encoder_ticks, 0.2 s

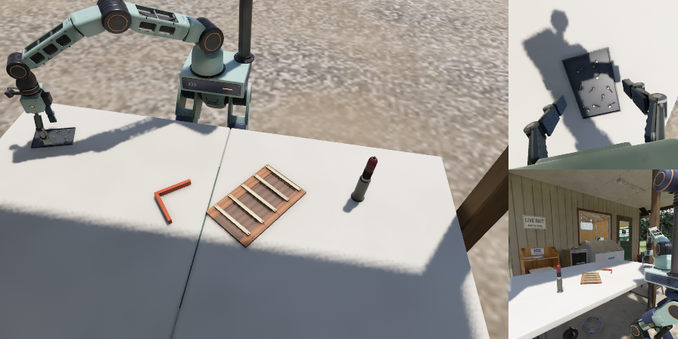R joints 47 59 -14 59 14 63 9, 412 -526 42, 1 1 -100, -94 -34 -1, 114. Torso joints 280. Base. Camera 1333 349 1035, -66 -6 -75, -15 99 5
2585,2721,1884,2723,2210,2769,2147,114,280,0,0,2048

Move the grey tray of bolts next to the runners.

2585,2732,1886,2727,2212,2753,2146,114,280,0,0,2048
